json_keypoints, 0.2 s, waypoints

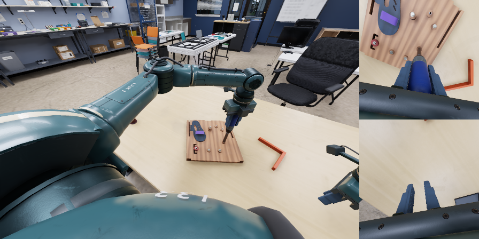R 440 -260 131, 0 0 -100, 87 -49 0, 21. L 548 76 167, 0 0 -100, 71 -71 0, 32. Base. Head 35 43. Camera 96 48 550, 60 42 -68, 57 -82 0
{"right": {"points": [439.5, -259.6, 250.8, 421.5, -249.4, 130.8, 457.5, -269.8, 130.8]}, "left": {"points": [547.9, 75.5, 287.4, 566.6, 57.4, 167.4, 529.9, 94.0, 167.4]}, "base": [0.0, 0.0, 0.000], "head": [0.612, 0.750]}

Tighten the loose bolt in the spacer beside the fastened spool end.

{"right": {"points": [440.3, -259.5, 250.4, 422.1, -249.4, 130.4, 458.1, -269.8, 130.3]}, "left": {"points": [557.8, 80.8, 307.5, 564.8, 73.1, 187.5, 550.5, 87.4, 187.4]}, "base": [0.0, -0.1, 0.000], "head": [0.610, 0.750]}
